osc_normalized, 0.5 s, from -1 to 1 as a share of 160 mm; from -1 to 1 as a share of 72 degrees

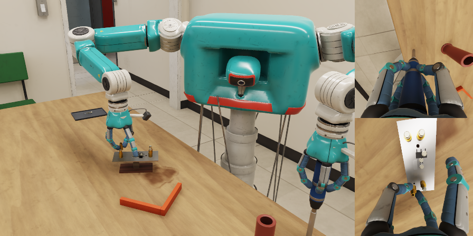R 358 -328 836, 0 0 -100, 89 -45 0, 9, tips 0 -12 122, 81 0 119, 0 10 122, -81 0 119. L 497 248 916, -1 -1 -100, 100 0 -1, 22, tips 0 15 120, 18 0 121, 0 -20 122, -17 0 122. Base. Camera 1153 166 1315, -86 -33 -38, -36 93 1

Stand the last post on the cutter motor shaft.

[0.005, -0.004, -0.082, 0.000, 0.000, 0.000, 1.00, 0.000, 0.000, 0.000, 0.000, 0.000, 0.000, 0.000, 0.000, 0.000, 0.000, 0.000, 0.000, 0.000, 0.000, 0.000, 0.000, 0.000, 0.000, 0.88, 0.000, 0.000, 0.000, 0.000, 0.000, 0.000, 0.000, 0.000, 0.000, 0.000, 0.000, 0.000, 0.000, 0.000, 0.000]
